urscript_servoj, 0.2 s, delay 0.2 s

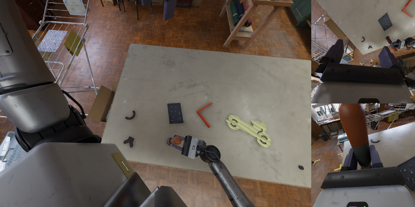R joints 41 42 -83 113 -35 46 -103, 279 -12 161, -47 88 0, 88 47 0, 35. L joints -25 136 34 97 130 -85 29, 481 347 519, 0 0 -100, 0 -100 0, 94. Torso joints 359. Base. Head 48 69. Camera 197 41 722, 24 27 -93, 74 -67 0
servoj([0.7214, 0.7288, -1.4406, 1.9700, -0.6024, 0.8091, -1.7914]) # right
rq_move(161) # right
servoj([-0.4416, 2.3715, 0.5863, 1.6909, 2.2726, -1.4851, 0.5002]) # left
rq_move(0) # left
set_torso([0.359])
set_base([0.000, 0.000, 0.0000])
set_head([0.8363, 1.2000])

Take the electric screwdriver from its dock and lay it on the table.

servoj([0.8226, 0.7698, -1.4355, 2.1076, -0.5813, 0.7385, -1.6740]) # right
rq_move(255) # right
servoj([-0.4420, 2.3706, 0.5855, 1.6927, 2.2714, -1.4836, 0.5009]) # left
set_torso([0.360])
set_base([0.000, 0.000, -0.0003])
